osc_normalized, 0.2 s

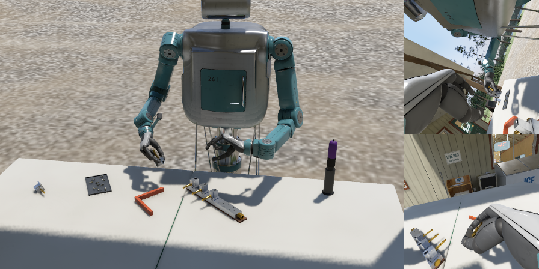R 372 -232 881, 33 74 -59, 92 -39 3, 6, tips 16 32 124, 16 61 125, 7 45 63. L 377 -12 930, 26 -81 -53, 37 59 -72, 24, tips 15 -20 124, 16 -74 125, 7 -43 74. Base. Camera 2077 272 1841, -89 -17 -43, -18 98 -2

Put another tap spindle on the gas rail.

[0.026, 0.252, 0.042, 0.024, -0.164, 0.163, 1.00, -0.008, 0.000, 0.000, 0.000, 0.000, 0.000, 0.000, 0.000, 0.000, 0.000, 0.000, 0.000, 0.000, 0.000, 0.000, 0.49, 0.000, 0.000, 0.000, 0.000, 0.000, 0.000, 0.000, 0.000, 0.000, 0.000, 0.000, 0.000]
